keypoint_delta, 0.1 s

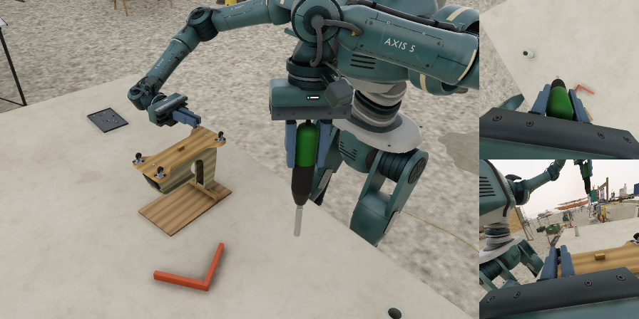R -120 575 947, 80 2 -61, -61 0 -80, 8. L 100 376 510, 1 99 -14, -100 1 -3, 34. Base. Camera 800, 0 60 80, 100 0 0

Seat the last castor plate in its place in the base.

R500502500496500494506500506 L500498500534501502467501500
